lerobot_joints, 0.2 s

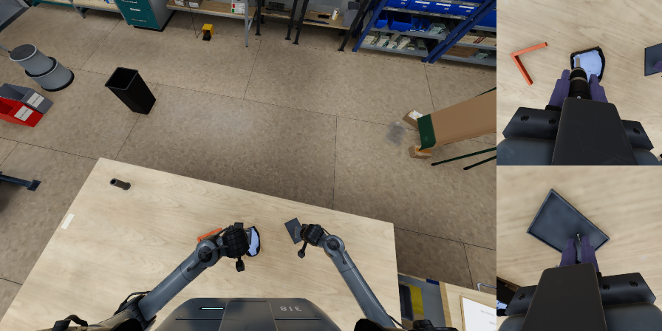R joints -29 25 -12 99 -33 -61 67, 196 -267 28, 0 0 -100, -26 -97 0, 11. L joints -15 17 -47 127 -23 -101 68, 206 36 231, 11 -1 -99, -6 -100 0, 31. Torso joints 622. Base. Head 0 69. Camera 216 0 969, 36 0 -93, 0 -100 0
{"right_j1.pos": -28.9, "right_j2.pos": 24.9, "right_j3.pos": -12.1, "right_j4.pos": 99.4, "right_j5.pos": -32.7, "right_j6.pos": -60.7, "right_j7.pos": 67.4, "right_grip.pos": 12, "left_j1.pos": -14.6, "left_j2.pos": 17.0, "left_j3.pos": -47.1, "left_j4.pos": 126.9, "left_j5.pos": -22.9, "left_j6.pos": -100.8, "left_j7.pos": 68.2, "left_grip.pos": 33, "t1.pos": 622.1, "forward.pos": 0.0, "left.pos": 0.0, "turn_left.pos": 0.0, "pan.pos": 0.0, "tilt.pos": 68.8}

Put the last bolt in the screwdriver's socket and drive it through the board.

{"right_j1.pos": -29.2, "right_j2.pos": 25.3, "right_j3.pos": -12.9, "right_j4.pos": 99.1, "right_j5.pos": -31.4, "right_j6.pos": -60.0, "right_j7.pos": 67.0, "right_grip.pos": 12, "left_j1.pos": -14.7, "left_j2.pos": 17.0, "left_j3.pos": -47.0, "left_j4.pos": 127.0, "left_j5.pos": -22.9, "left_j6.pos": -101.0, "left_j7.pos": 68.0, "left_grip.pos": 0, "t1.pos": 622.2, "forward.pos": 0.1, "left.pos": 0.0, "turn_left.pos": 0.0, "pan.pos": 0.1, "tilt.pos": 68.8}
